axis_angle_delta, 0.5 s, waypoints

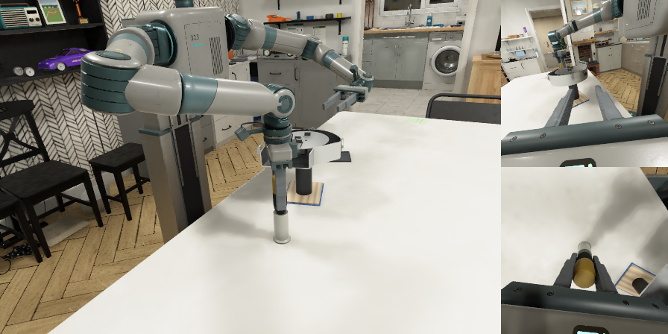R 549 -279 119, 0 0 -100, -61 79 0, 36. L 471 287 211, -18 -97 -16, -98 18 0, 50. Base. Camera 925 -927 563, -52 74 -42, 83 55 -8

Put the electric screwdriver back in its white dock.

right position: 0.0 -0.1 0.1; rotation: -0.16 -0.98 -0.10 0.3; gripper: 5.6
left position: 0.0 0.0 0.0
base: 0.0 0.0 0.0
